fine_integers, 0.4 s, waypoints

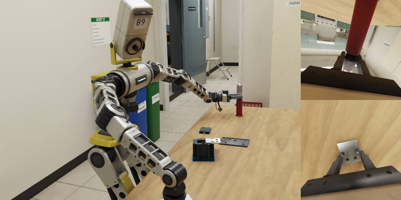R 468 -527 13, -2 3 -100, 78 62 0, 55. L 438 773 136, 94 35 0, -35 94 0, 35. Base. Camera 789 -1313 667, -42 87 -25, 90 42 -6
46829,-52681,1318,-13503,-28017,-251,5466,43800,77298,13614,-2803,15495,2842,3487,0,0,0

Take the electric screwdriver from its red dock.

46595,-51820,3428,-13622,-27962,-253,4266,43727,77283,13605,-2811,15507,2836,2233,0,-2,-3
